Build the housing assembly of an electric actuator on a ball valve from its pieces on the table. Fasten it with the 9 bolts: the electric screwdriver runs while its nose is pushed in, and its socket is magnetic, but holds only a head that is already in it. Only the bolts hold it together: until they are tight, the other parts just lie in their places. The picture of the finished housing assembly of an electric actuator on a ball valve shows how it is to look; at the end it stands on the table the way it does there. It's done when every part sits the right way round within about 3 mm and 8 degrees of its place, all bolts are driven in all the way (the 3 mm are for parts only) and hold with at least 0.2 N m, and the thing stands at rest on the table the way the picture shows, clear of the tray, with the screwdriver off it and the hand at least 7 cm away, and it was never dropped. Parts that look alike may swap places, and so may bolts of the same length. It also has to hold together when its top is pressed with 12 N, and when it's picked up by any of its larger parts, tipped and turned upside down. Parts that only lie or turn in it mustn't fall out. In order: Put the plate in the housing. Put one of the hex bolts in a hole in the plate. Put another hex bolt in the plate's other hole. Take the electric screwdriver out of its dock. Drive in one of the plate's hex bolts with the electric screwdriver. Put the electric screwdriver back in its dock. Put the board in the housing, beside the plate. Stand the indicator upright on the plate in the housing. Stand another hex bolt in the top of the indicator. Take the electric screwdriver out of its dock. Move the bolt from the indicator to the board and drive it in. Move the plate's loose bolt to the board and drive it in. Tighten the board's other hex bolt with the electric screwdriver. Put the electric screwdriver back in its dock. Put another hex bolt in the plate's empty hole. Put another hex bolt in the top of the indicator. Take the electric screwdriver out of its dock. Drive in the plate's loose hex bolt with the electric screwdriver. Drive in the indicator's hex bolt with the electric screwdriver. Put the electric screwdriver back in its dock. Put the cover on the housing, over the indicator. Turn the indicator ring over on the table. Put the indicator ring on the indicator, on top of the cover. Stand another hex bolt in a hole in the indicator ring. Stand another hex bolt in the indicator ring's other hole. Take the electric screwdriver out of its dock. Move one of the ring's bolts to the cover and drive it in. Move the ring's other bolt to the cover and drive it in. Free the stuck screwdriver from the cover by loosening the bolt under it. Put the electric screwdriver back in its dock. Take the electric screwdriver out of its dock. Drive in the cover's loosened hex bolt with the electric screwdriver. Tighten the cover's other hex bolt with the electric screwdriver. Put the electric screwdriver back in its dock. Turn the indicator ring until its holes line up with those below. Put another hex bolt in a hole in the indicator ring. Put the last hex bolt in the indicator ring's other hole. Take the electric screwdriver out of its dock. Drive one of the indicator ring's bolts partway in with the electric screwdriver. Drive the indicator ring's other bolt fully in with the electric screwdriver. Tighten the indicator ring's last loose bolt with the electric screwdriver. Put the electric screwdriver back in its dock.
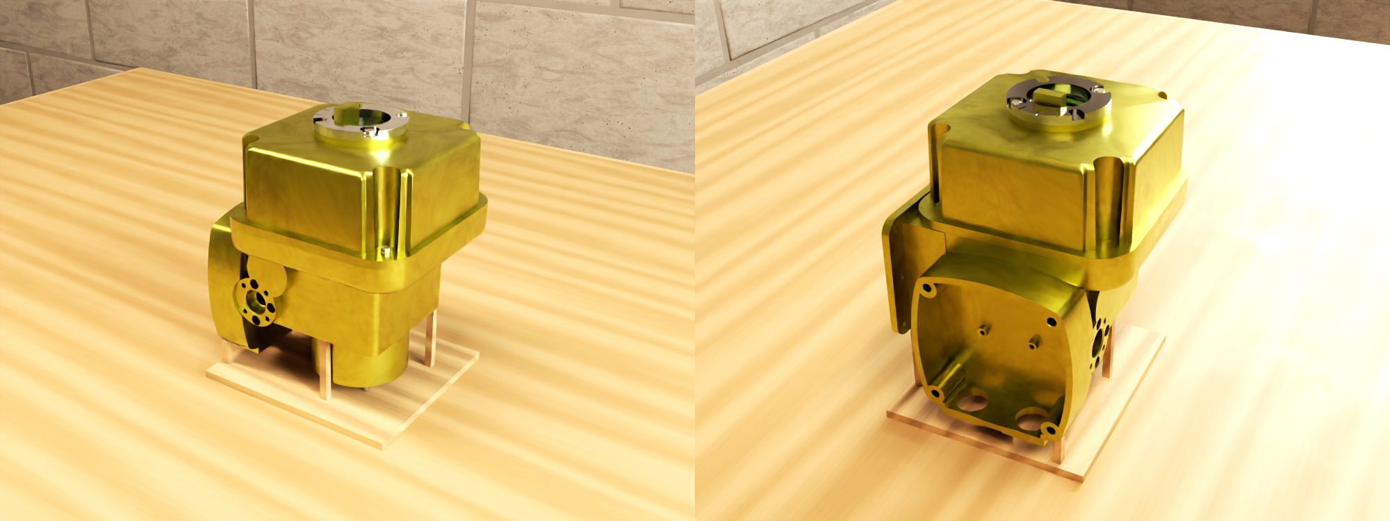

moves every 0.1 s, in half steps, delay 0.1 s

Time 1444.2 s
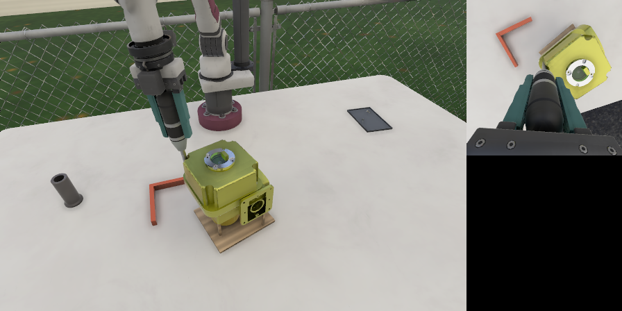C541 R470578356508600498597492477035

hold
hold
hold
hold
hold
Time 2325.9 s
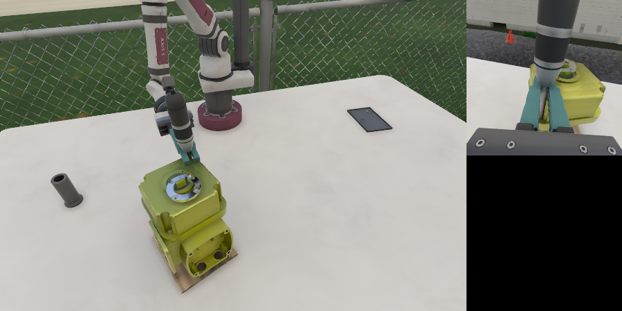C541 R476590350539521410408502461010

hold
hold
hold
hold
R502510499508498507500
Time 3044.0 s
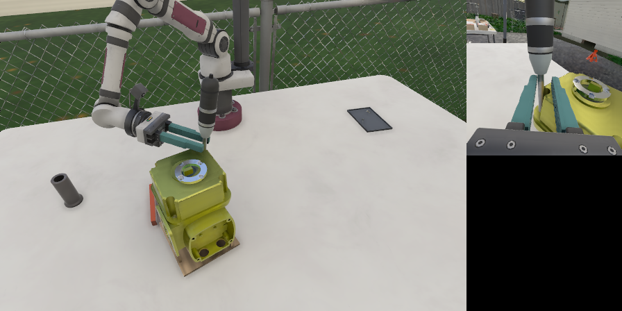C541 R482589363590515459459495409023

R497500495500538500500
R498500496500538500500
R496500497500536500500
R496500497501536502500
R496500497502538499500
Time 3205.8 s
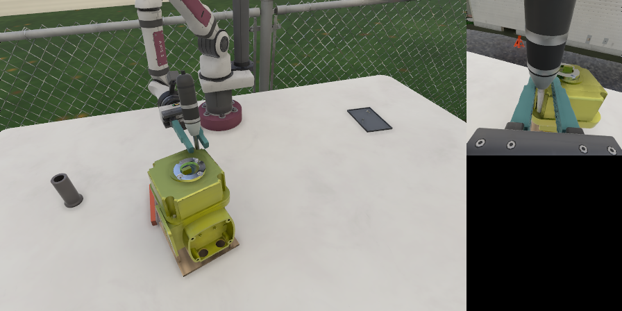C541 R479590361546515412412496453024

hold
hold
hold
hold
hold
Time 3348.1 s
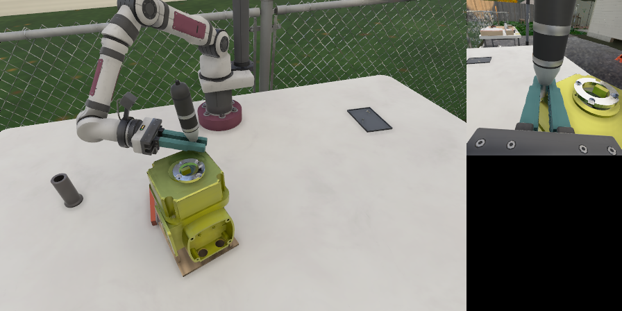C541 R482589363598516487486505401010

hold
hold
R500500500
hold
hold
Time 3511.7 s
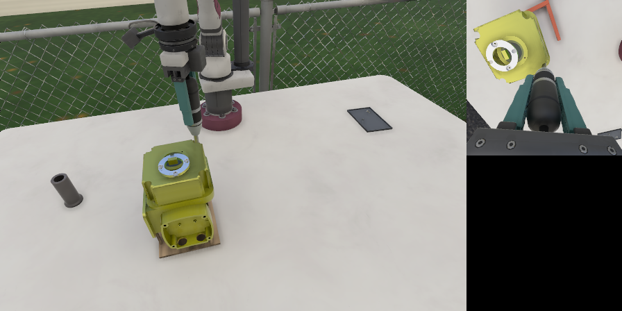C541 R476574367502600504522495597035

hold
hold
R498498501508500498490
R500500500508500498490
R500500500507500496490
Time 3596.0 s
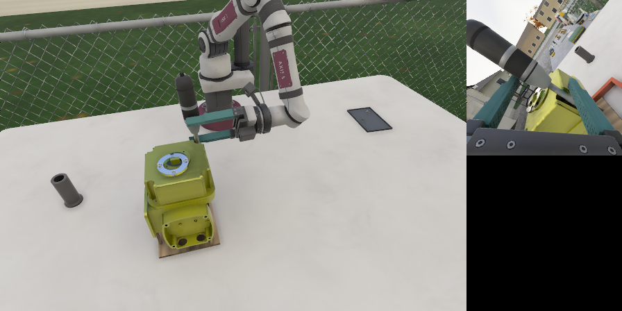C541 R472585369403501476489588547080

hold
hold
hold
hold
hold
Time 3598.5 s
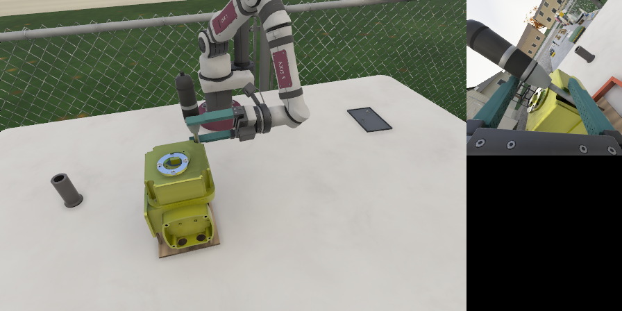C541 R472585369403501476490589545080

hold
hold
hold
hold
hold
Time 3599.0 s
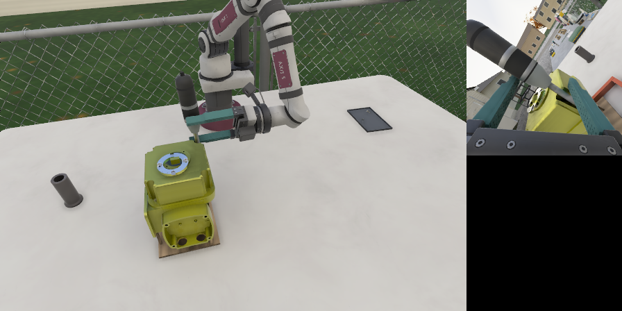C541 R472585369403501476490589545080

R499498498477496494500
R499500498474496494500
R500500496471496493500
R499500494471496493500
hold
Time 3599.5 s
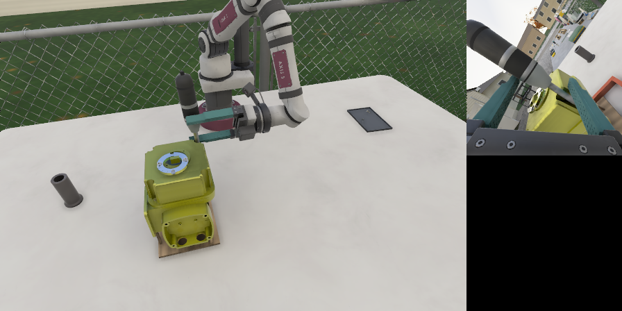C541 R472585369403500476490590543080

hold
hold
R499500494473496492500
hold
hold
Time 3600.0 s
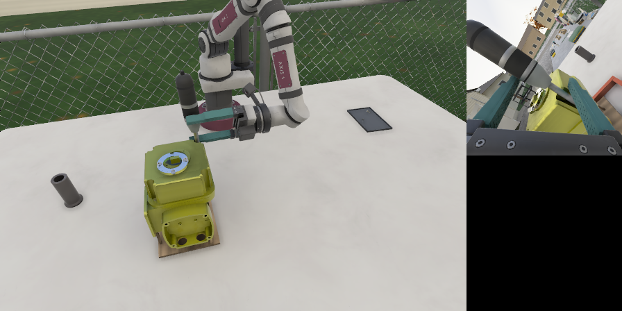C541 R472585370403500476490590543080

hold
hold
hold
hold
hold
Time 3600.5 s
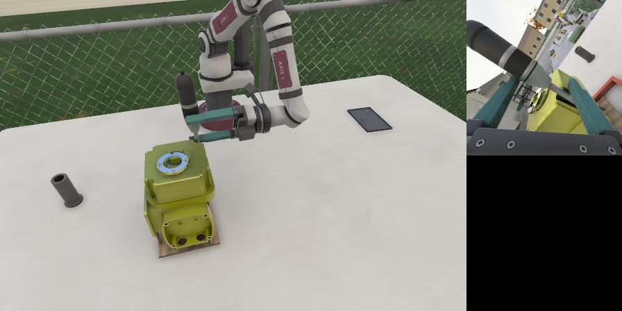C541 R472585370403500476490590543080

hold
R501500493471496493500
R499500494467496490500
R499498494466496491500
R500498491465494490500
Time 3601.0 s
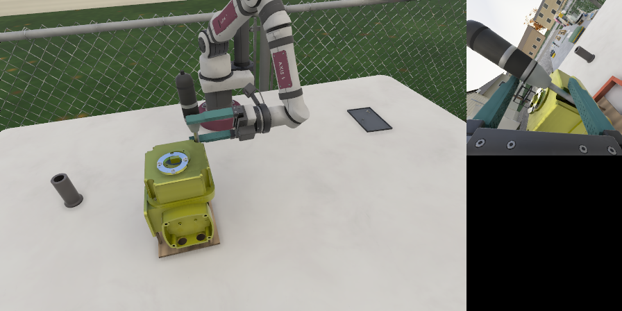C541 R472585370403500477490590542080

R501498490465494490500
hold
hold
hold
hold
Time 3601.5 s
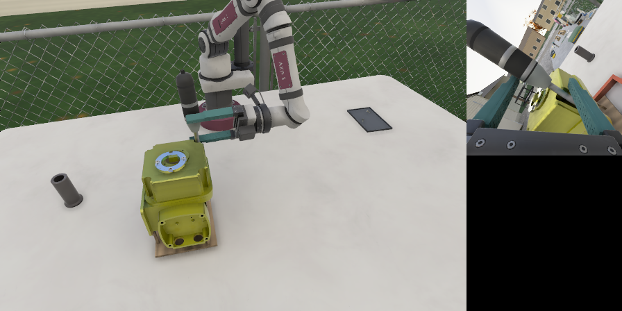C541 R472585370403500478491591540080

hold
hold
hold
hold
hold
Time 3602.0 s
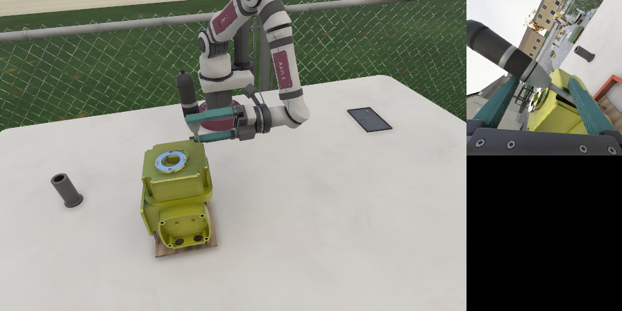C541 R472585370403500478491591540080

hold
hold
hold
hold
hold
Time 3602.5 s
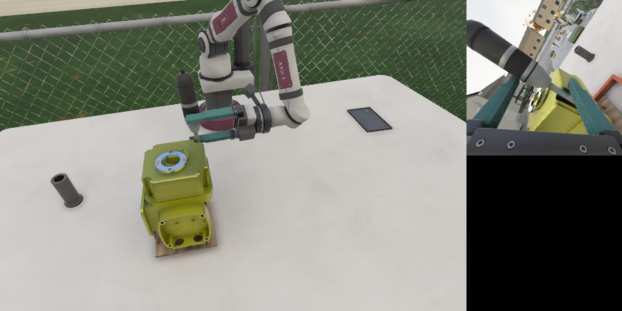C541 R472585370403500478491591540080

hold
hold
hold
hold
hold
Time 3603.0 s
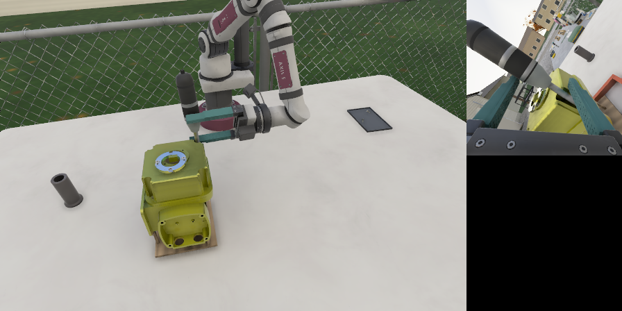C541 R472585370403500478491591540080

hold
hold
hold
hold
hold
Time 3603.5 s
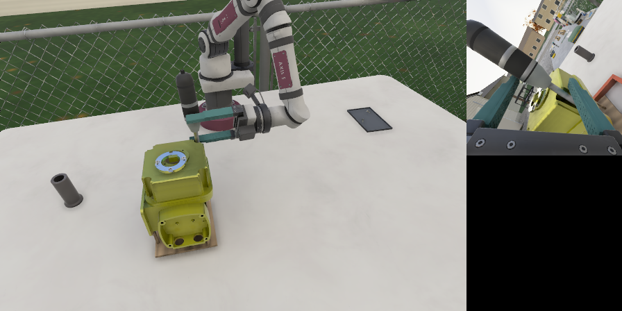C541 R472585370403500478491591540080

hold
hold
hold
hold
hold
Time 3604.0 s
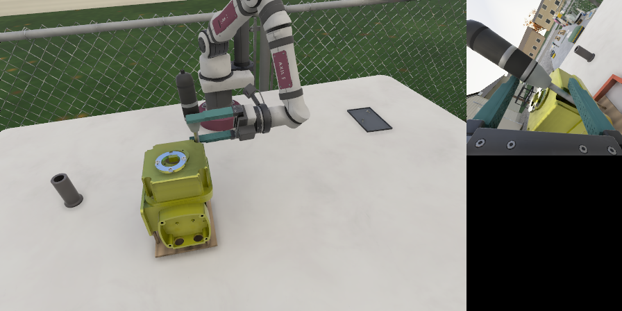C541 R472585370403500478491591540080

hold
hold
hold
hold
hold
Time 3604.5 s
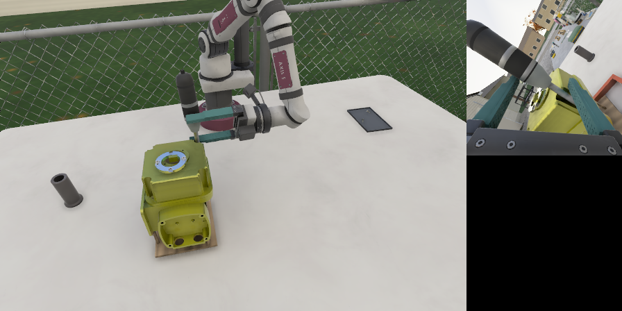C541 R472585370403500477491591540080

R500498491
hold
hold
hold
hold
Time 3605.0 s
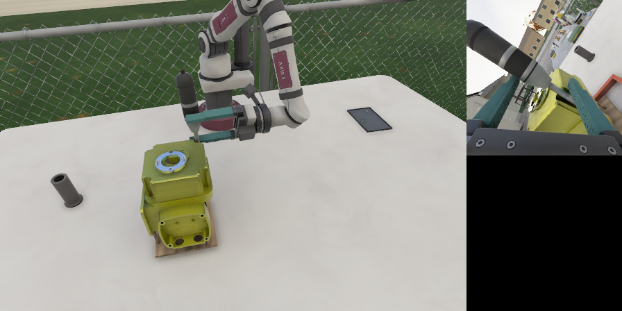C541 R472585370403500478491591540080

hold
hold
hold
hold
hold
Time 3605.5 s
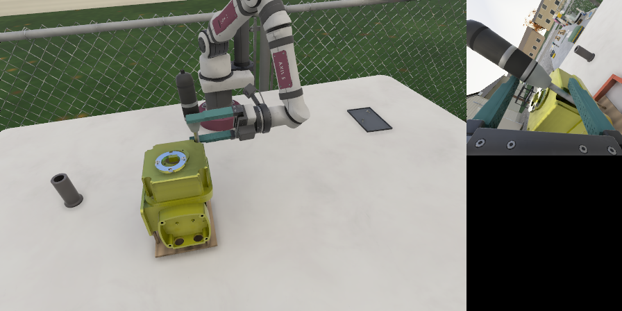C541 R472585370403500478491591540080

hold
hold
hold
hold
hold
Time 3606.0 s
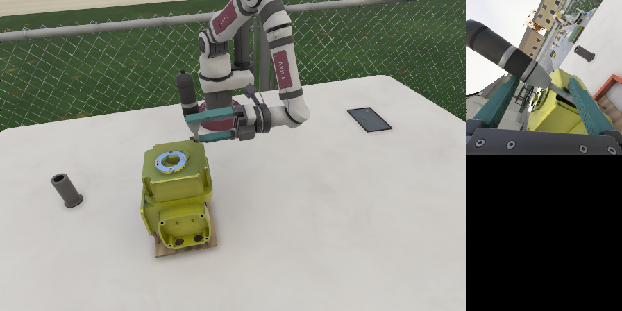C541 R472585370403500478491591540080

hold
hold
R499498489476494493500
R501498488478494494500
R499498489481494494500
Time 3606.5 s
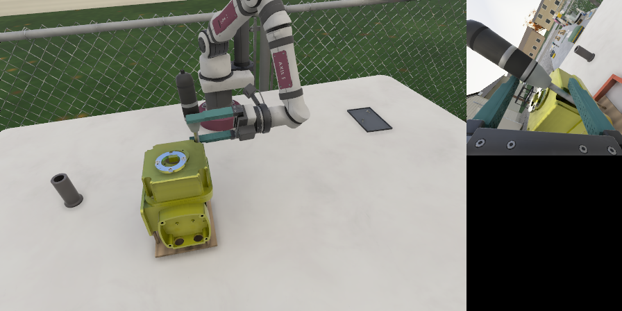C541 R472585369403500478491591541080

R500498491484494495500
R500498491485494497500
R501498493487494498500
R499498494490496499500
R498498496490496499500
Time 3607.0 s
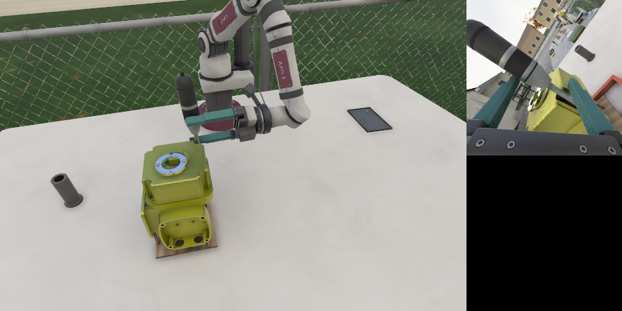C541 R472585368403502476490589545080

hold
hold
hold
hold
hold
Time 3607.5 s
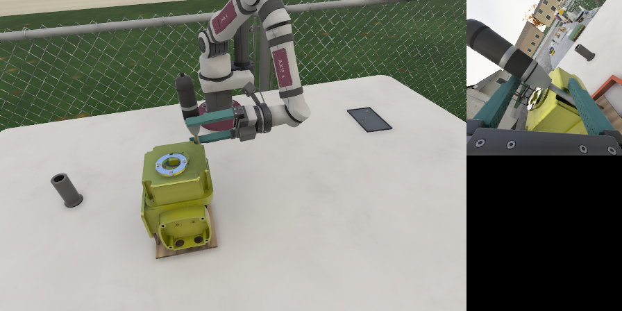C541 R473585368403502475490588546080

hold
hold
hold
hold
hold
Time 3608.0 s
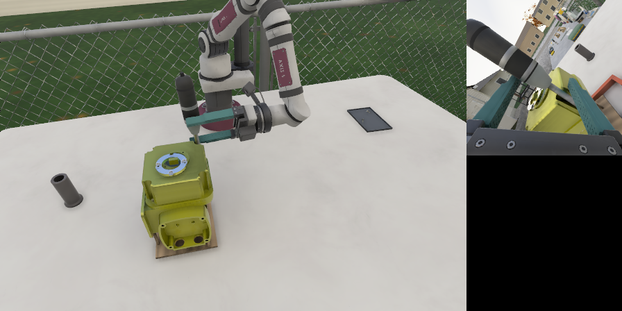C541 R473585368403502475491589545080

hold
hold
hold
R499500498490498503500
R500500496493498504500
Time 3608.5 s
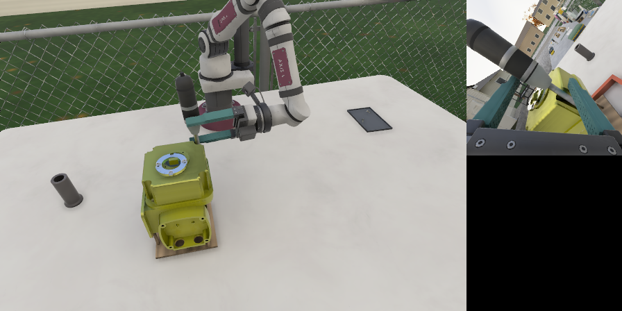C541 R472585368403503475491588546080

R500500496495498503500
R501500497496500502500
R500500500497500504500
R500500500497498504500
hold
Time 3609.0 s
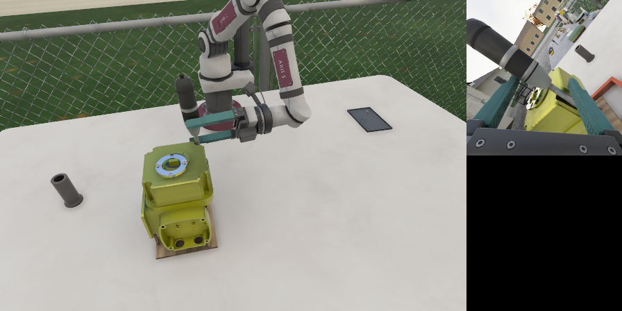C541 R473585367403502475489586550080

hold
hold
R498502501
hold
hold
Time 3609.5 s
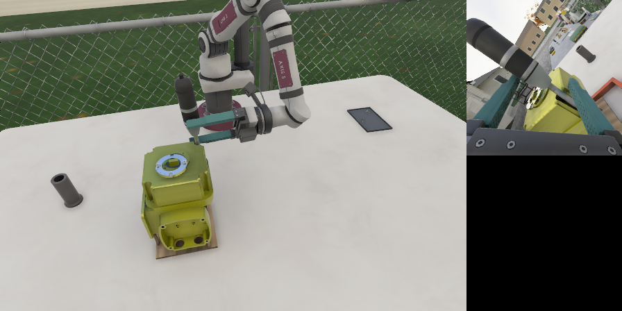C541 R473585367403501474488586550080

hold
hold
hold
hold
hold
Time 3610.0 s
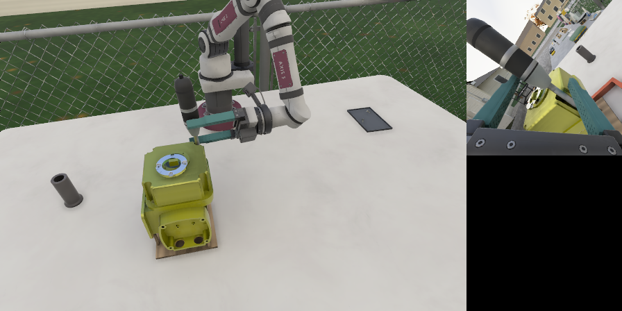C541 R473585367403501475488586550080

hold
hold
hold
hold
R498500501
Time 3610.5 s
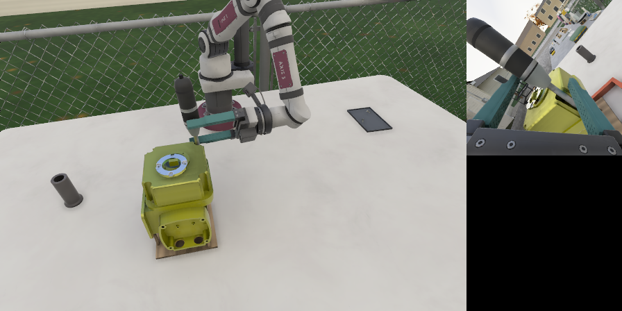C541 R473585367403501474488586550080

hold
hold
hold
hold
hold
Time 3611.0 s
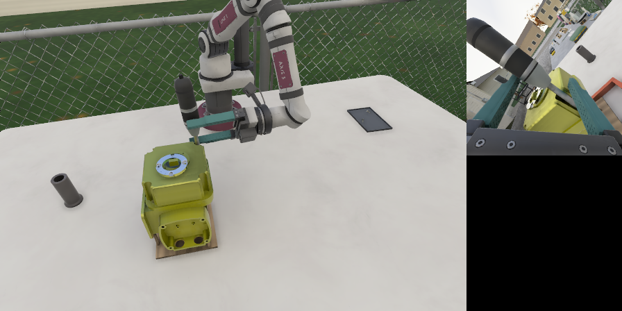C541 R473585367403501475488586550080

hold
hold
hold
hold
hold
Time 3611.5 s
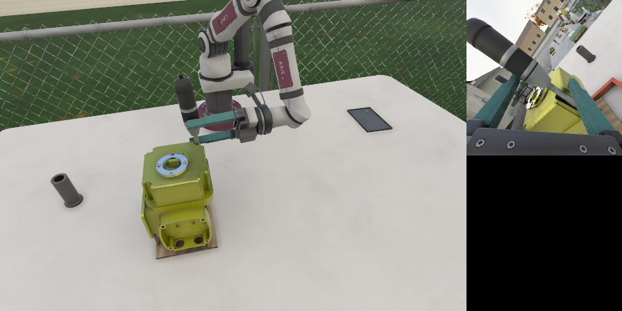C541 R473585367403501474488586550080

hold
hold
hold
hold
hold
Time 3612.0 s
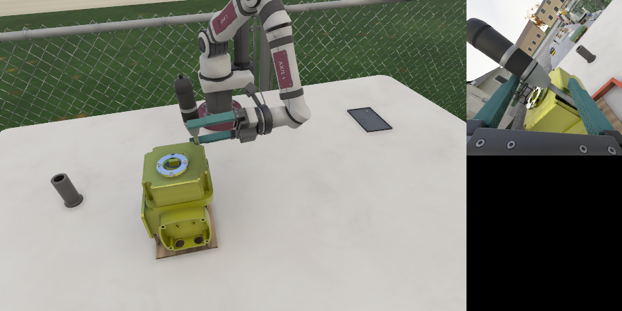C541 R473585367403501474488586550080

hold
hold
hold
hold
hold
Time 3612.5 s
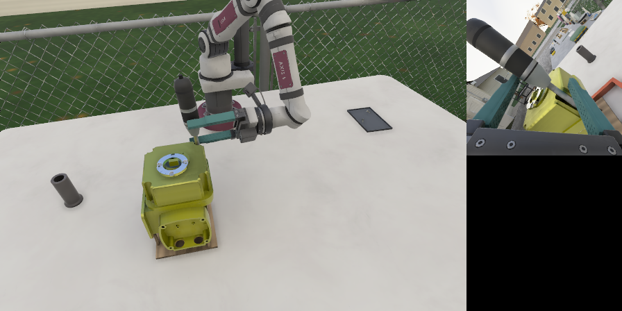C541 R473585367403501474488586550080

hold
hold
hold
hold
hold
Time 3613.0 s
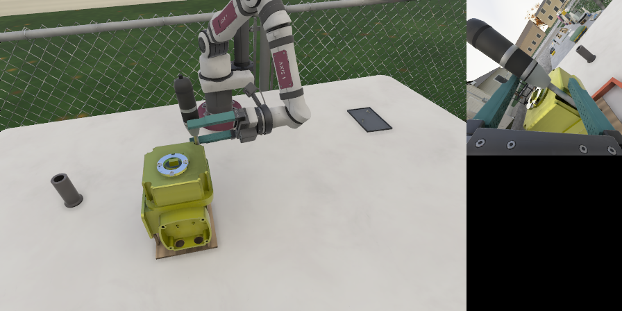C541 R473585367403501474488586550080

hold
hold
hold
hold
hold
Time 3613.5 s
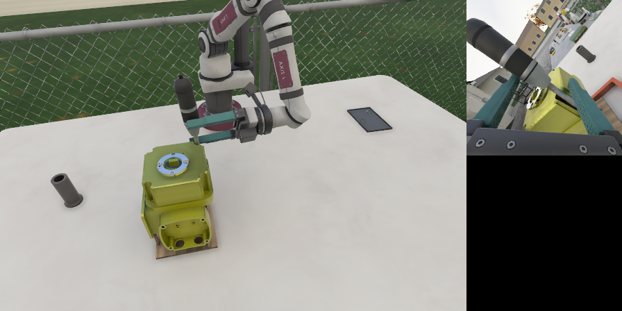C541 R473585367403501474488586550080

hold
hold
hold
hold
hold
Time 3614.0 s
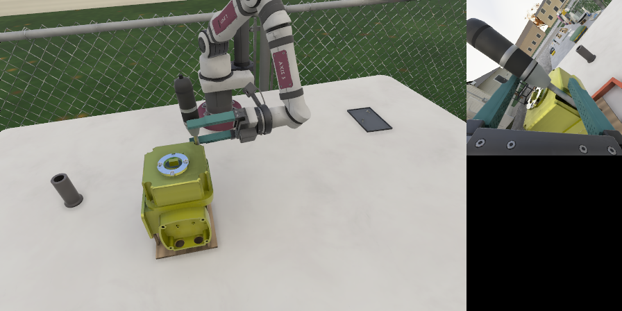C541 R473585367403501474488586550080

hold
hold
hold
hold
hold
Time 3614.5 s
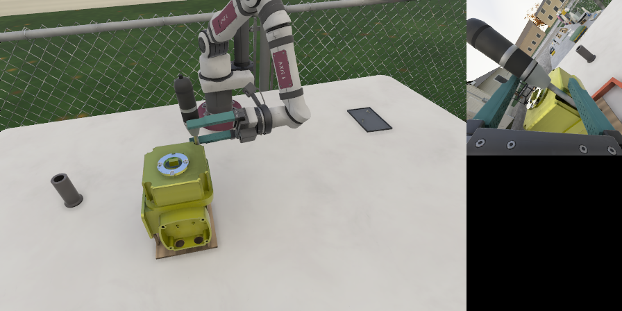C541 R473585367403501474488586550080

hold
hold
hold
hold
hold
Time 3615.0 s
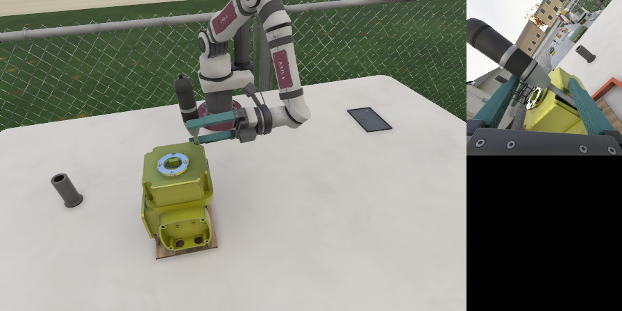C541 R473585367403501475488586550080

hold
hold
hold
hold
hold
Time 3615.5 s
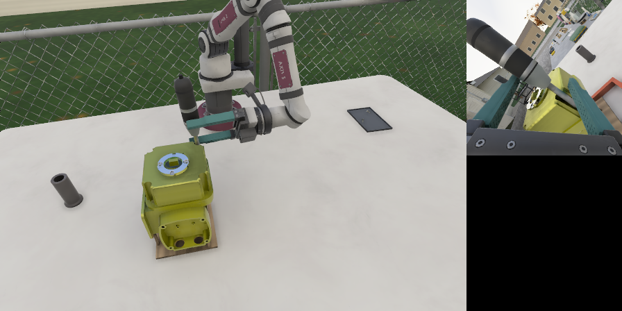C541 R473585367403501474488586550080

hold
hold
hold
hold
hold
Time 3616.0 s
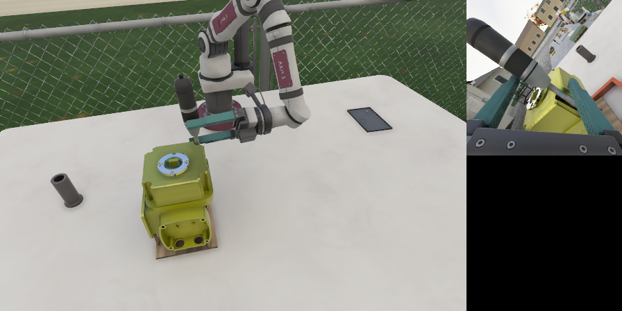C541 R473585367403502474488586550080

hold
hold
hold
hold
hold
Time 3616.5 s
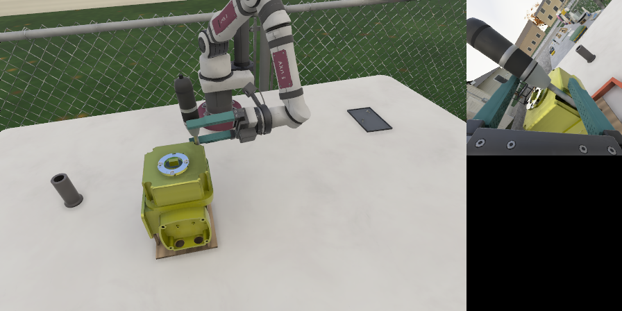C541 R473585367403502475488586550080

hold
hold
hold
hold
hold
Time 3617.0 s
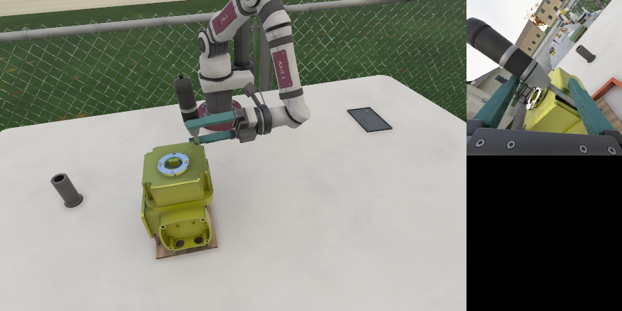C541 R473585367403502474488586550080

hold
hold
hold
hold
hold
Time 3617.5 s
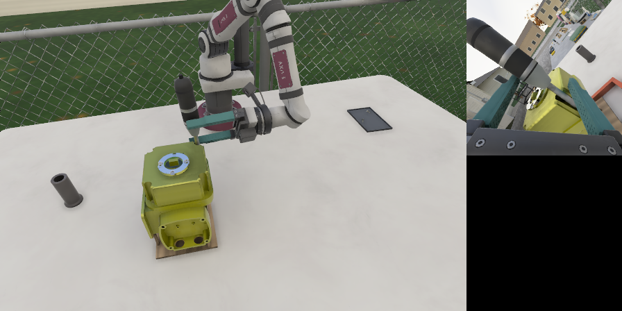C541 R473585367403502474488586550080

hold
hold
hold
hold
hold
